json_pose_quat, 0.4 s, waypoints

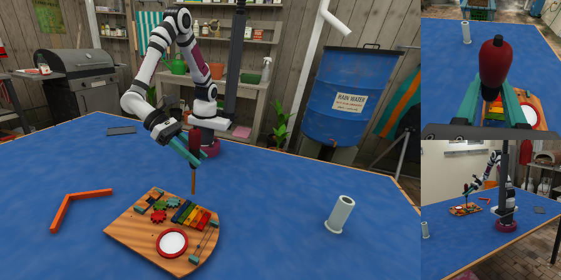R 376 132 200, 7 87 -49, 100 -8 0, 29. Camera 786 292 485, -85 -28 -46, -34 94 7
{"arm": {"position": [0.376, 0.132, 0.200], "rotation": [0.342, -0.635, -0.586, -0.369], "gripper": 0.029}}

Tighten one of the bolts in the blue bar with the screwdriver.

{"arm": {"position": [0.381, 0.113, 0.174], "rotation": [0.338, -0.639, -0.583, -0.369], "gripper": 0.019}}
